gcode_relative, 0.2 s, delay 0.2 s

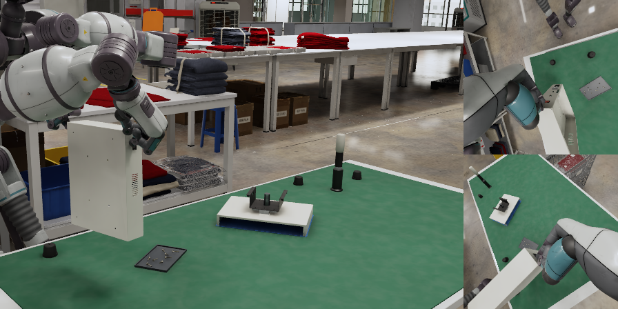R 775 -352 389, -63 35 -69, 77 34 -54, 0, tips 29 54 100, 26 59 153, 8 55 93. L 555 -290 390, 69 -20 -69, 72 15 68, 0, tips 29 -55 100, 25 -65 155, 8 -54 93. Base. Camera 1498 -1450 715, -38 89 -26, 92 40 3

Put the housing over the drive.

T1 M100 (index) 0.9 -0.9 -0.7
M100 (base) 0.8 7.4 -0.3
